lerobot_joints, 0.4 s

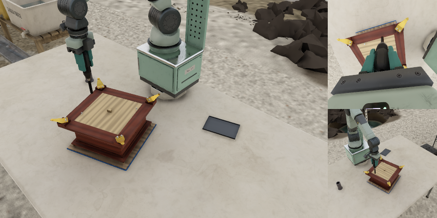R joints 20 20 20 112 -9 50 -100, 420 -54 1067, 0 0 -100, -97 -25 0, 32. Camera 862 762 1583, -56 -52 -64, -68 73 0
{"j1.pos": 20.2, "j2.pos": 19.7, "j3.pos": 20.3, "j4.pos": 112.4, "j5.pos": -8.9, "j6.pos": 49.6, "j7.pos": -99.8, "grip.pos": 34}

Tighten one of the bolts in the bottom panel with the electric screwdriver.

{"j1.pos": 12.1, "j2.pos": 29.9, "j3.pos": 20.1, "j4.pos": 97.1, "j5.pos": -12.1, "j6.pos": 55.0, "j7.pos": -92.3, "grip.pos": 0}
